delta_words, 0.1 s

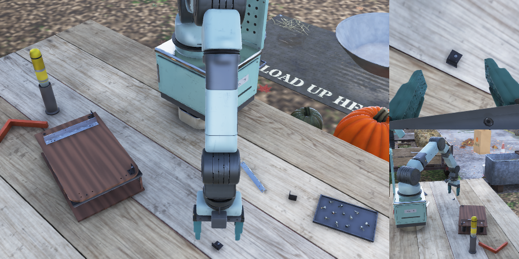R 45 809 564, 0 100 1, 100 0 -3, 80. Camera 871, -1 66 75, 100 1 0

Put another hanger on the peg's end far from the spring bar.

R left 2 down 1 near 2 ccw 20 close 40
